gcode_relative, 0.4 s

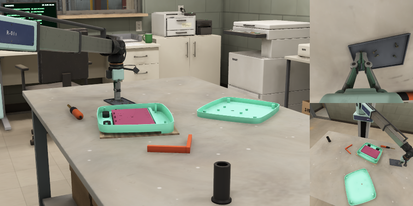R 724 684 18, 0 0 -100, -8 -100 0, 2. Base. Camera 56 -1239 473, 40 89 -23, 91 -41 -1

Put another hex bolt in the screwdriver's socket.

G91 G1 X-0.8 Y0.7 Z16.8 A0.0 B0.0 C0.0 S0.0
